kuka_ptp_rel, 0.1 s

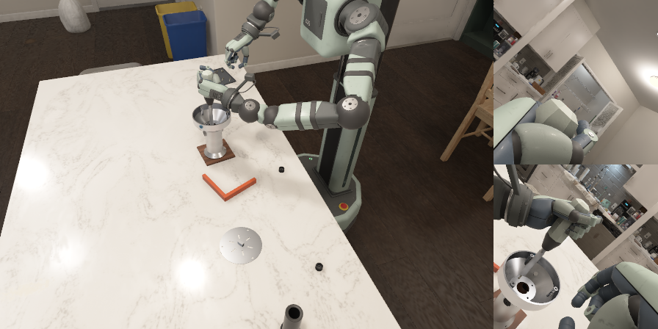R joints 148 -9 50 126 36 21 31, 433 56 1043, 15 18 -97, 97 18 19, 6, tips 15 26 90, 15 53 92, 5 37 62, -8 34 56. L joints 49 54 106 98 -25 -18 -22, 555 107 1089, 2 -98 22, -98 -6 -17, 0, tips 31 -50 88, 17 -30 66, 5 -27 62, -7 -24 59. Torso joints 766. Base. Camera 732 1052 1613, -23 -68 -70, -95 32 -1

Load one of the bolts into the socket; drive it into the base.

R: GRIP(5.7)
L: PTP_REL {A1 0.00, A2 0.06, A3 0.00, A4 0.00, A5 -0.01, A6 -0.04, A7 0.04}
